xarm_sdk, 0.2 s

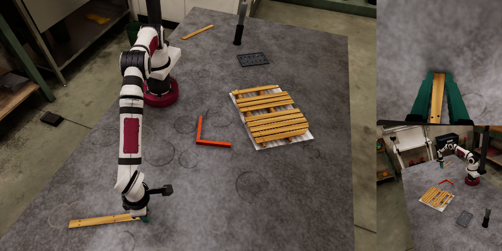R 200 -500 13, 1 0 -100, 48 -88 1, 21. Camera 403 -648 745, -23 56 -79, 93 38 0
arm.set_servo_cartesian([200.3, -500.3, 12.7, 179.7, -0.3, 28.8])
arm.set_gripper_position(225)

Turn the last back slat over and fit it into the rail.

arm.set_servo_cartesian([201.6, -500.9, 18.7, 179.7, -0.3, 28.8])
arm.set_gripper_position(211)
